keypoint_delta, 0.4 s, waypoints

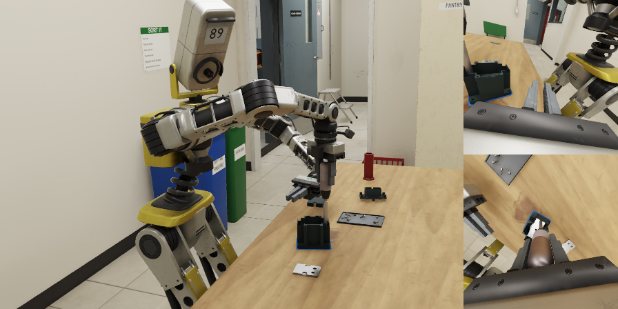R 260 458 1413, 0 100 0, 58 0 -81, 35. L 173 565 1567, -69 16 -70, -71 0 70, 12. Base. Camera 667, -1 25 97, 100 6 0

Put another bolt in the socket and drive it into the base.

R500506500507499490492499510 L500500500501500500501500500 B500500500
